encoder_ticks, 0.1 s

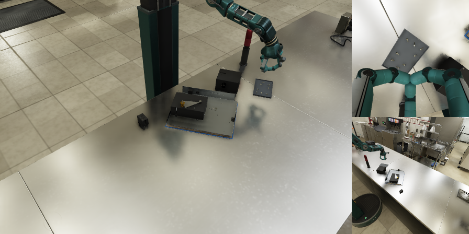R joints -10 31 49 22 -45 144, 587 121 128, -1 -1 -100, -81 -58 1, 1, tips 0 -9 135, 8 4 134, -7 4 134. Torso joints 840. Base. Camera 1154 -1002 932, -54 48 -69, 67 74 0
1932,2405,2600,2302,1531,3686,1,0,-9,135,8,4,134,-7,4,134,840,0,0,2048

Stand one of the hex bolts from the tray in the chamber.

1960,2367,2659,2353,1450,3591,0,0,-2,130,-2,-2,125,2,-1,126,840,0,0,2048
